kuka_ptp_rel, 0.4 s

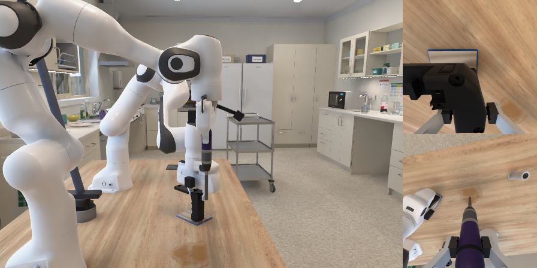R joints -5 -23 13 136 6 67 15, 480 -284 374, 0 0 -100, -17 -98 0, 30. L joints 3 34 44 119 -38 40 -64, 460 -61 110, 2 0 -100, 69 -72 1, 46. Camera 425 -1118 524, 5 99 -16, 100 -5 0

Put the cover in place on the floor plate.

R: GRIP(0.4)
L: PTP_REL {A1 -1.36, A2 -1.91, A3 1.80, A4 0.25, A5 2.00, A6 1.40, A7 -1.26}
